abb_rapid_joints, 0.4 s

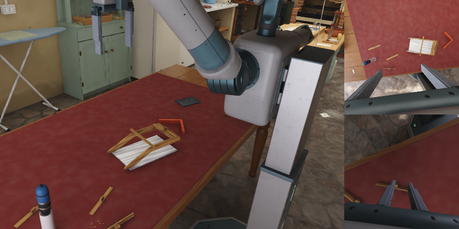R joints 80 95 -120 128 -117 59 -109, 291 -508 825, -1 0 -100, 51 86 0, 40. L joints -11 134 32 113 135 -86 38, 438 346 1323, 0 0 -100, 0 -100 0, 128. Torso joints 768. Camera -262 1065 1594, 48 -75 -46, -82 -56 6
T_ROB_R: MoveAbsJ [79.9,94.9,-119.8,128.4,-116.7,59.2,-108.9], vmax, fine, tool0;
T_ROB_R: g_MoveTo 39.9;
T_ROB_L: MoveAbsJ [-10.9,134.0,31.7,112.7,135.4,-86.0,38.0], vmax, fine, tool0;
T_ROB_L: g_MoveTo 128.0;
Set_torso [768.4];

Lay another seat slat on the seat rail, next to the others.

T_ROB_R: MoveAbsJ [77.7,94.6,-121.5,124.3,-117.3,54.4,-107.4], vmax, fine, tool0;
T_ROB_R: g_MoveTo 38.0;
